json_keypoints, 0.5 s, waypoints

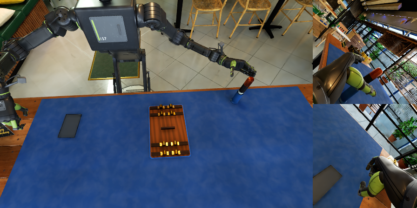R 522 -379 192, -1 0 -100, 99 17 0, 25, tips 16 19 106, 17 74 107, 6 43 74, -10 40 66, -21 39 60. L 280 707 180, 100 -2 5, -1 -99 -15, 96, tips 15 12 123, 21 -104 125, 4 -106 125, -13 -107 121, -28 -104 102. Base. Camera 860 225 824, -53 0 -85, 4 100 -2
{"right": {"points": [522.8, -379.8, 312.2, 500.2, -383.1, 192.3, 544.2, -375.7, 192.1], "thumb": [16.2, 19.3, 106.1], "index": [16.6, 74.4, 107.2], "middle": [6.3, 43.3, 74.4], "ring": [-10.1, 40.1, 66.3], "little": [-21.3, 39.1, 59.8]}, "left": {"points": [160.0, 709.7, 174.2, 279.1, 649.9, 171.6, 280.6, 764.6, 188.5], "thumb": [15.2, 12.3, 123.0], "index": [20.9, -104.3, 124.7], "middle": [4.2, -106.0, 125.0], "ring": [-12.5, -107.1, 121.4], "little": [-28.1, -104.2, 102.3]}, "base": [0.0, 0.0, 0.000]}

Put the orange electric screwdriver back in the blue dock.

{"done": true}
